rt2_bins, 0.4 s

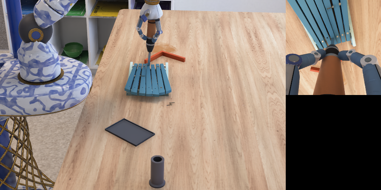R 419 357 171, -5 4 -100, -70 71 6, 28, tips 0 -25 146, 16 10 145, -19 13 146. Base. Camera 531 -1468 903, -7 87 -48, 100 8 0

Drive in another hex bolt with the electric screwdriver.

0 128 128 128 128 128 128 231 128 128 128 128 128 128 128 128 128 128 128 128
